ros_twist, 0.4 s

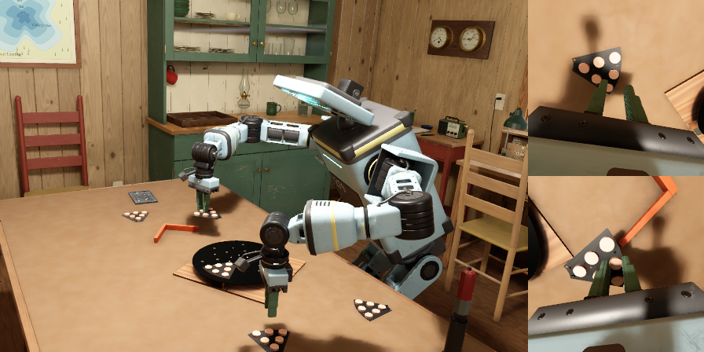R 588 -164 94, 1 1 -100, 62 -79 0, 20. L 487 469 71, 0 -1 -100, -3 -100 1, 28. Base. Camera 773 1462 719, -23 -93 -29, -97 22 6

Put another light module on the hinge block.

right_twist: {linear: {x: 0.000, y: 0.000, z: 0.000}, angular: {x: 0.00, y: 0.00, z: 0.00}}
right_gripper: {position: 0.000}
left_twist: {linear: {x: -0.003, y: 0.010, z: 0.001}, angular: {x: -0.01, y: 0.00, z: 0.03}}
left_gripper: {position: 0.028}
cmd_vel: {linear: {x: 0.000, y: 0.000}, angular: {z: 0.000}}
